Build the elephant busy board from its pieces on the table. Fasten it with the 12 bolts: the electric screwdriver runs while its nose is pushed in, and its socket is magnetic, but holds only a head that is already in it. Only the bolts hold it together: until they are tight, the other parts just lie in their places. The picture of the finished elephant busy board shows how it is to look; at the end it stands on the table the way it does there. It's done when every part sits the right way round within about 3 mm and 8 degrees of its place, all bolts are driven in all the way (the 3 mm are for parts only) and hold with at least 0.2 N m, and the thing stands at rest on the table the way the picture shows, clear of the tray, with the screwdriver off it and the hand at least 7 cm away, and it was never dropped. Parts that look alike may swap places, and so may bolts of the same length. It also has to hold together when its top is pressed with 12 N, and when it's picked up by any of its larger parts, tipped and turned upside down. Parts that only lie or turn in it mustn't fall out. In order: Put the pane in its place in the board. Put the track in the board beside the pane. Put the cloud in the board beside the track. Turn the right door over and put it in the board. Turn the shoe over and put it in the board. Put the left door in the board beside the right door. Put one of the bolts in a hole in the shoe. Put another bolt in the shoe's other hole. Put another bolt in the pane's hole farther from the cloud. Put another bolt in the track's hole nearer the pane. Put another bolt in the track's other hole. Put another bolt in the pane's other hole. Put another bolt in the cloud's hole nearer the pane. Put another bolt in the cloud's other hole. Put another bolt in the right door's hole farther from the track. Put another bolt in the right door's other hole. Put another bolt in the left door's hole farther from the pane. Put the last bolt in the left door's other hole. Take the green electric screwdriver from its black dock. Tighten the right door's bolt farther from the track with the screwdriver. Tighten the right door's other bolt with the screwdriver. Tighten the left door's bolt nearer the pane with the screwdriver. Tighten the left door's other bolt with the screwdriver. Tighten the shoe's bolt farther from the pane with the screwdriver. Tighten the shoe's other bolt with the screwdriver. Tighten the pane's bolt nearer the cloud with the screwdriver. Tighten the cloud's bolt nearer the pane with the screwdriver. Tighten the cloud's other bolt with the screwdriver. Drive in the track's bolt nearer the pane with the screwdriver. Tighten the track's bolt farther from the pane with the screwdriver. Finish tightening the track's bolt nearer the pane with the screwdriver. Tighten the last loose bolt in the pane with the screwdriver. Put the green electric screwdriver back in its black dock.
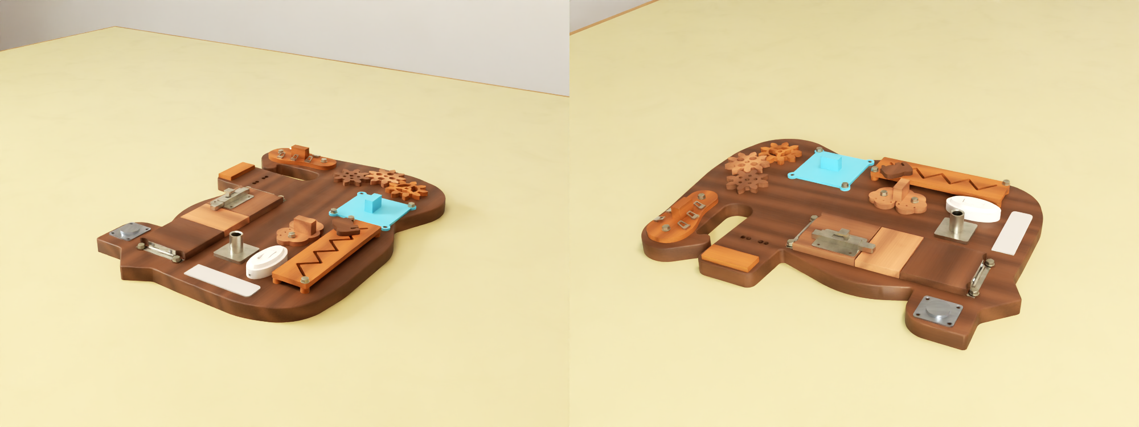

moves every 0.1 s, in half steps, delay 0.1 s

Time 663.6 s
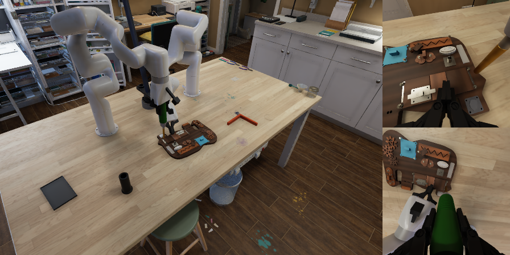C539 R464650467499600500436499423037e369566511 L473696483530564429408500461000e491573571

R505502494
R502500497
R501500496
hold
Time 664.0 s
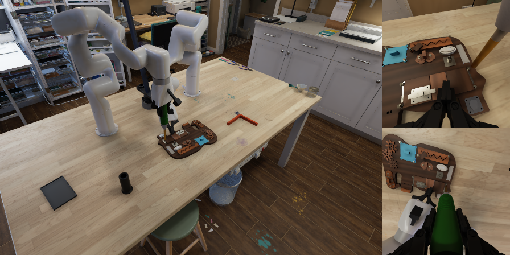C539 R465651466499600500436499423037e370566510 L473696483530564429408500461000e491573571

hold
hold
hold
hold
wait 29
